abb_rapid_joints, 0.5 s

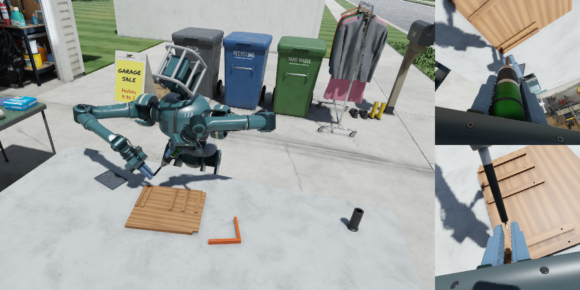R joints 99 49 -106 121 -66 38 -33, 383 -32 100, 0 72 -70, 100 0 0, 12. L joints 127 50 -107 115 -46 61 -71, 384 81 243, 0 -57 -82, 79 -50 35, 35. Torso joints 257. Base. Camera 1360 533 930, -83 -21 -51, -27 96 4
T_ROB_R: MoveAbsJ [99.1,49.4,-105.9,120.6,-66.1,37.6,-32.6], vmax, fine, tool0;
T_ROB_R: g_MoveTo 11.6;
T_ROB_L: MoveAbsJ [126.9,50.0,-106.8,114.7,-46.2,61.3,-70.8], vmax, fine, tool0;
T_ROB_L: g_MoveTo 35.0;
Set_torso [257.4];
Set_base [0.0,0.0,0.0];

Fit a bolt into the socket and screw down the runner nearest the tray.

T_ROB_R: MoveAbsJ [98.2,51.5,-104.8,119.2,-64.0,39.9,-36.6], vmax, fine, tool0;
T_ROB_L: MoveAbsJ [127.6,36.3,-105.9,102.7,-47.1,69.0,-78.3], vmax, fine, tool0;
T_ROB_L: g_MoveTo 0.0;
Set_torso [258.8];
Set_base [-0.1,0.0,0.0];
